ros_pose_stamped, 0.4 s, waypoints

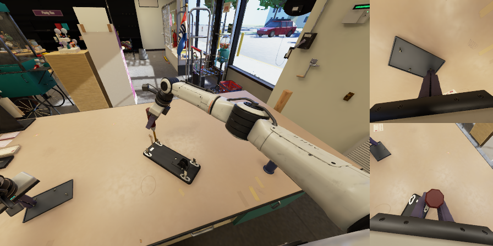R 676 32 155, 24 44 -87, 87 -49 0, 30. L 466 523 22, 21 31 -93, -84 54 -1, 2. Base. Head -14 40. Camera 153 -21 572, 75 -19 -64, -25 -97 0
right_pose: {position: {x: 0.6757, y: 0.0323, z: 0.1548}, orientation: {x: -0.834, y: -0.488, z: -0.222, w: 0.132}}
right_gripper: {position: 0.0305}
left_pose: {position: {x: 0.4659, y: 0.5230, z: 0.0223}, orientation: {x: -0.473, y: 0.860, z: 0.088, w: 0.170}}
left_gripper: {position: 0.0015}
base: {forward: 0.0000, left: 0.0000, turn_left: 0.000}
head: {pan: -0.250, tilt: 0.692}

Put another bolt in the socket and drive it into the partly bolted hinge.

right_pose: {position: {x: 0.6762, y: 0.0321, z: 0.1493}, orientation: {x: -0.834, y: -0.488, z: -0.223, w: 0.130}}
right_gripper: {position: 0.0001}
left_pose: {position: {x: 0.4724, y: 0.4625, z: 0.0467}, orientation: {x: -0.516, y: 0.849, z: 0.011, w: 0.111}}
left_gripper: {position: 0.0004}
base: {forward: 0.0000, left: 0.0001, turn_left: 0.000}
